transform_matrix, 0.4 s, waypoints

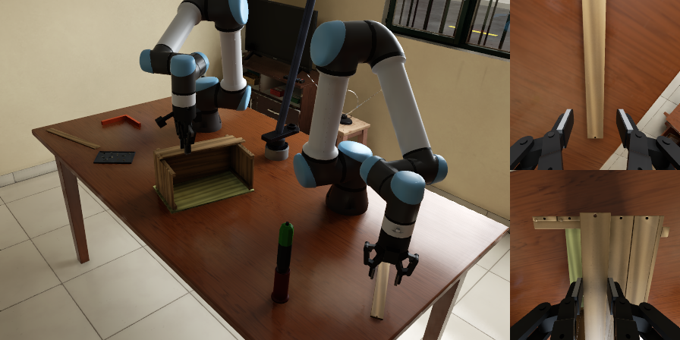R 472 25 961, 0 0 -100, -21 -98 0, 31. L 348 758 835, 0 -1 -100, -47 88 -1, 55. Camera 1223 1163 1638, -60 -63 -49, -74 67 4
right matrix: 0.978 -0.209 0.000 0.472 -0.209 -0.978 -0.004 0.025 0.001 0.004 -1.000 0.961; gripper: 0.031
left matrix: -0.881 -0.474 0.000 0.348 -0.474 0.881 -0.007 0.758 0.003 -0.006 -1.000 0.835; gripper: 0.055

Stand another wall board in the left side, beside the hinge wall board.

right matrix: 0.978 -0.209 -0.001 0.473 -0.209 -0.978 -0.005 0.025 0.000 0.005 -1.000 0.961; gripper: 0.022
left matrix: -0.883 -0.470 0.001 0.348 -0.470 0.883 -0.002 0.758 0.000 -0.002 -1.000 0.832
